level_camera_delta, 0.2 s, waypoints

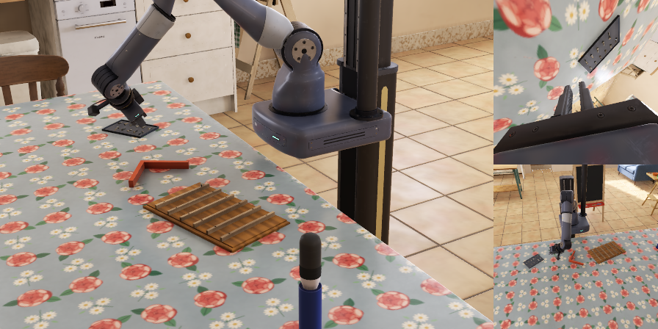R -329 690 1942, 19 72 67, -60 -46 66, 16. Base. Camera 773, -1 40 92, 100 3 0

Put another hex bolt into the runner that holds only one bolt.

R475499542493487482500 B500500500
